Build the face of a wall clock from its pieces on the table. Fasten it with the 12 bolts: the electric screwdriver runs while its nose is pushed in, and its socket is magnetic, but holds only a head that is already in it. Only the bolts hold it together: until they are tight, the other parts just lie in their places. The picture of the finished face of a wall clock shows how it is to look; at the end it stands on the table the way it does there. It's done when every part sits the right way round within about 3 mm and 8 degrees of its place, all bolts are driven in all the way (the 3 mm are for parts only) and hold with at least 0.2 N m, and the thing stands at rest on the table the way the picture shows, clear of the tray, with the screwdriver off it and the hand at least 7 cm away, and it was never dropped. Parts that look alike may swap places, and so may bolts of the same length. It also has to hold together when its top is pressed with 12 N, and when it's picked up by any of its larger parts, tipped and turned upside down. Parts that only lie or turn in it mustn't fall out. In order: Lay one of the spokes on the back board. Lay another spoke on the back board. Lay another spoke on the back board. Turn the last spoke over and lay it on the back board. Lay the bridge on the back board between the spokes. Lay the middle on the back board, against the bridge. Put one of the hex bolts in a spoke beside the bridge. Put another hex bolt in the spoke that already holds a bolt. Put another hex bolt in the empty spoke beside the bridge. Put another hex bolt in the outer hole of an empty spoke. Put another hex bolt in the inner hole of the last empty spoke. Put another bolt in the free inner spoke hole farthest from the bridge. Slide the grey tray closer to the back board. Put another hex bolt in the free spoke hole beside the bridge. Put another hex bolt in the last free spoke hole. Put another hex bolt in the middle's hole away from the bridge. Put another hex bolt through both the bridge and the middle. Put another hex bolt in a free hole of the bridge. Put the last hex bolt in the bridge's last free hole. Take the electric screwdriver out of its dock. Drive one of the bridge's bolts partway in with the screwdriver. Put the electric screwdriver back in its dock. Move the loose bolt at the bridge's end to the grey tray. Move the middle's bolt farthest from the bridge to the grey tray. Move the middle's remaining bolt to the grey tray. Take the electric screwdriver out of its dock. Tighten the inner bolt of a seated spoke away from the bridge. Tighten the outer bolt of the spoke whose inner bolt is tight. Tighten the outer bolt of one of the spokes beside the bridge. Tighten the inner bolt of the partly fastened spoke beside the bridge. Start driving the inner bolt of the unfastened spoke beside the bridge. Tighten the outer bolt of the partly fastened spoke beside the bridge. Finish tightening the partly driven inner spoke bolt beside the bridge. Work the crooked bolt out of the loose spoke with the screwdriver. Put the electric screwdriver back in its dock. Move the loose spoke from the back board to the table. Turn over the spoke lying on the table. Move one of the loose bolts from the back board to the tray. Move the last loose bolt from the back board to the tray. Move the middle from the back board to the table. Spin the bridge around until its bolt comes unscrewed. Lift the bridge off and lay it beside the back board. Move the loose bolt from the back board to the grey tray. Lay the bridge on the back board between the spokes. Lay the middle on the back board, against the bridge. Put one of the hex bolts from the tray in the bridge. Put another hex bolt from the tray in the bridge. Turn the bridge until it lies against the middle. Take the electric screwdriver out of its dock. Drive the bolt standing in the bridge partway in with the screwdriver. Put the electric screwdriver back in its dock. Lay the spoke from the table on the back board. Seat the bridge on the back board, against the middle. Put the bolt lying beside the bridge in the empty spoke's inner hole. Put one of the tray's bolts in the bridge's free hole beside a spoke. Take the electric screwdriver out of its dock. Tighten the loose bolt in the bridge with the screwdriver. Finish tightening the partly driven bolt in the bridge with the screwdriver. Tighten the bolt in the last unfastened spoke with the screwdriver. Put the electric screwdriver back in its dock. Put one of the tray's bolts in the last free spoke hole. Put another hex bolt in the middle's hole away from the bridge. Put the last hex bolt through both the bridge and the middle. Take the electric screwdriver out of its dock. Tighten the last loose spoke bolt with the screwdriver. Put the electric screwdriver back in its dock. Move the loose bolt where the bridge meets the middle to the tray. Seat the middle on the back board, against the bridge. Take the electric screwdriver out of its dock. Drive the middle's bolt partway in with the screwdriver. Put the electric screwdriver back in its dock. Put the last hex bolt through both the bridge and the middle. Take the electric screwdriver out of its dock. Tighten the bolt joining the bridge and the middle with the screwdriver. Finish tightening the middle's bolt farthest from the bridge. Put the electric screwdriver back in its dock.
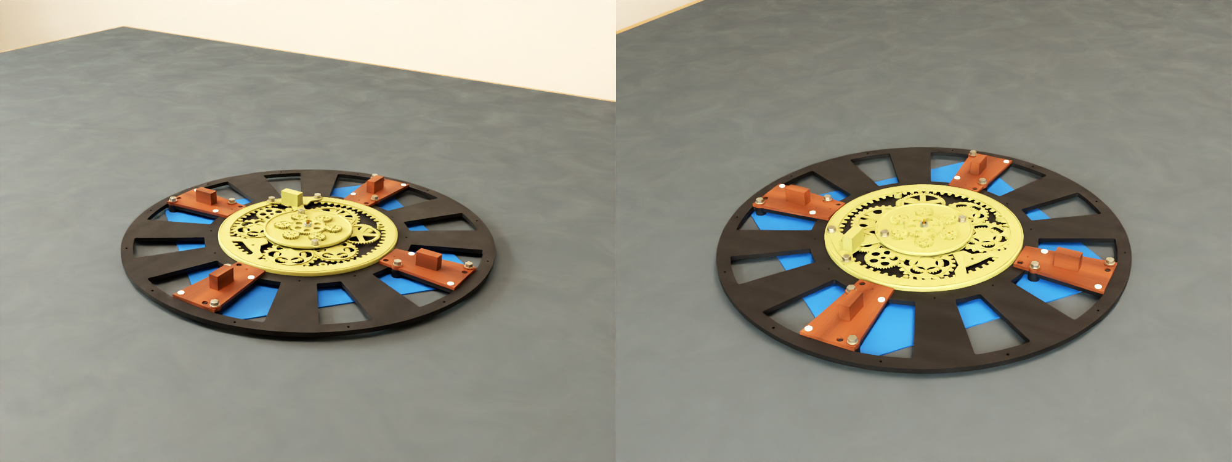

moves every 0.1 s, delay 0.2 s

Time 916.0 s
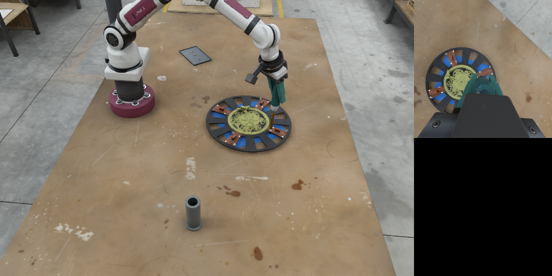C543 R561660469531593519553499415028

hold
hold
hold
hold
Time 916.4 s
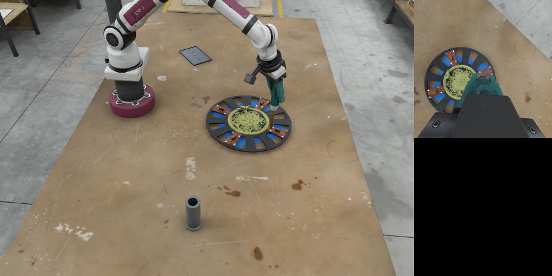C543 R561660469533593519554498416028

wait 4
R500501500
R500502500
R500502500
R500502500
hold
R499501500
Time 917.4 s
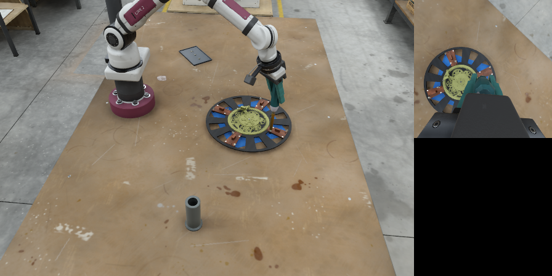C543 R561661469533593519554498416028

R499502500
R500502500
R500503500
R500504500
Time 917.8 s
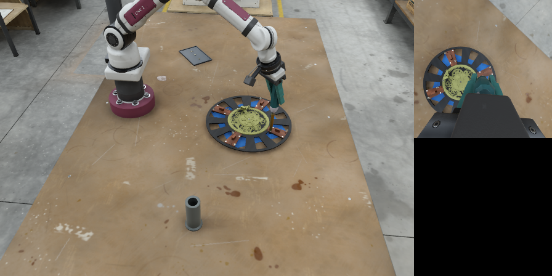C543 R561662469533593518554498416028

hold
R500503500
R500503500
hold
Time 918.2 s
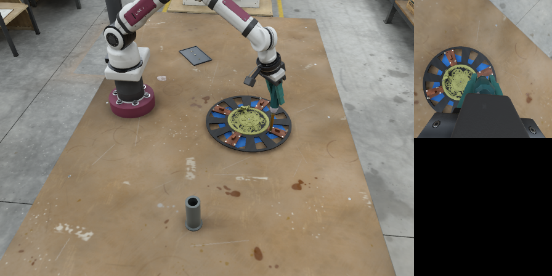C543 R561662469533593519554498416028

R500503500
hold
hold
hold
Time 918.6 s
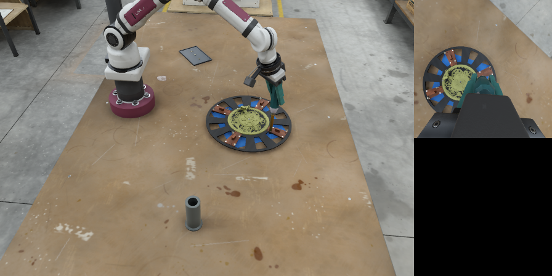C543 R561662469533593519554498416028

R500503500
hold
hold
hold
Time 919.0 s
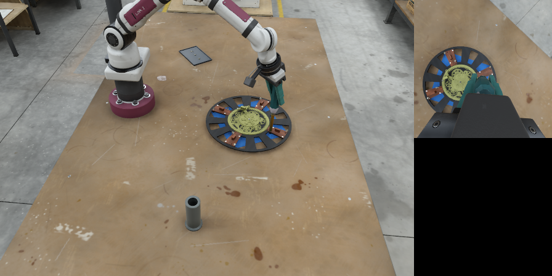C543 R561663469533593519554498416028

hold
hold
hold
hold
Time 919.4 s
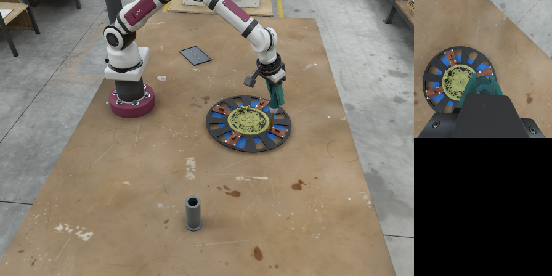C543 R561663469533593519554498416028

R500503500
R500504500
hold
R500504500
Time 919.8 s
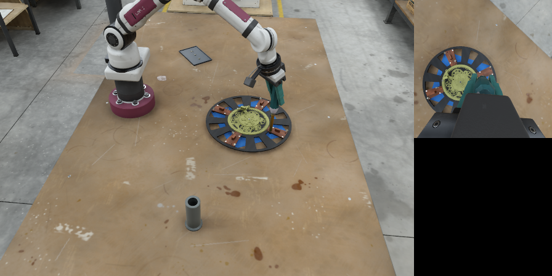C543 R561663469533593519554498416028

hold
R500504500
hold
R500504500
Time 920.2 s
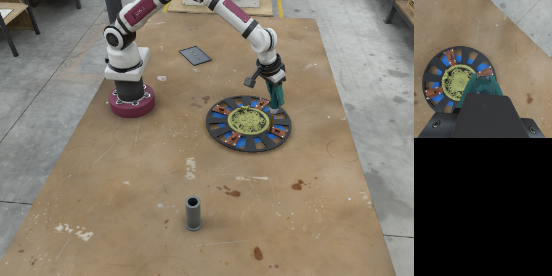C543 R561663469533593519554498416028

R500504500
hold
R500504500
hold
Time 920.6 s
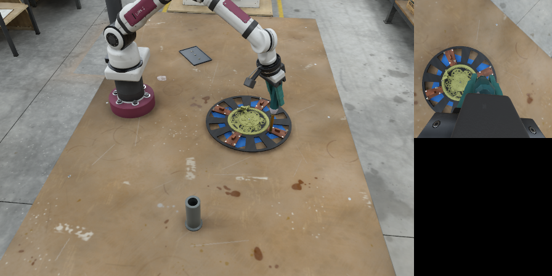C543 R561663469533593519554498416028

hold
hold
hold
hold
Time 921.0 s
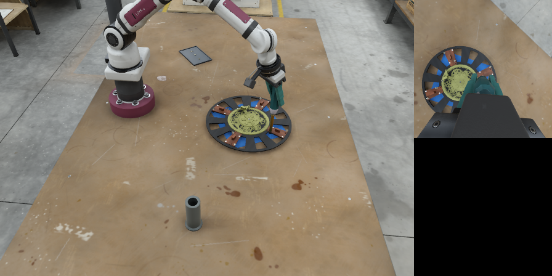C543 R561663469533593519554498416028

hold
hold
hold
hold
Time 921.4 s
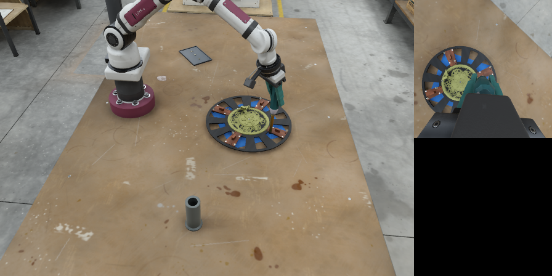C543 R561663469533593519554498416028

R500504500
hold
hold
hold
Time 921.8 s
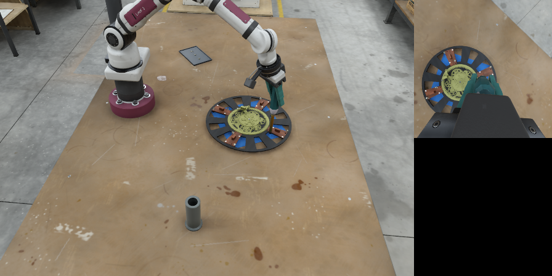C543 R561664469533593519554498416028

hold
hold
hold
hold
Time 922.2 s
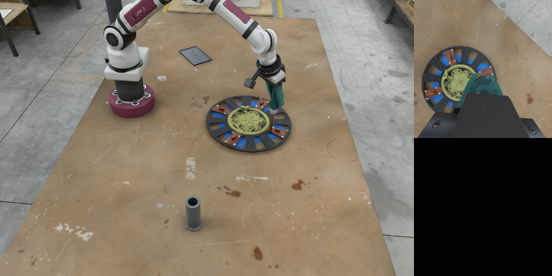C543 R561664469533593519554498416028

hold
hold
hold
hold
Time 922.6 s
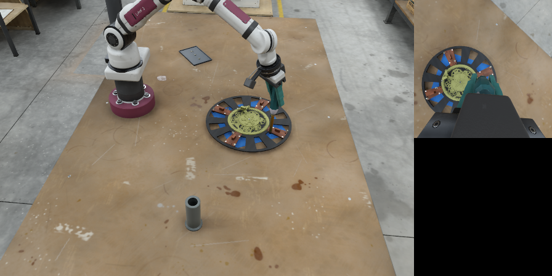C543 R561664469533593519554498416028

hold
hold
hold
hold
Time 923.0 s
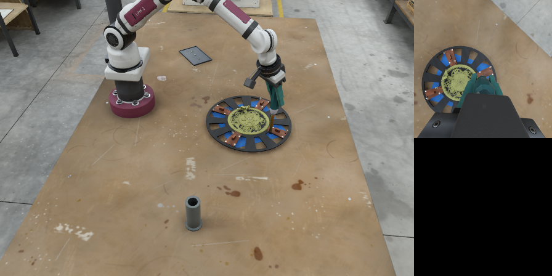C543 R561664469533593519554498416028

hold
hold
hold
hold
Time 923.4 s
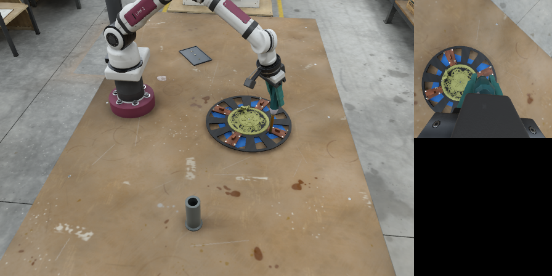C543 R561664469533593519554498416028

hold
hold
hold
R501503502499500501500
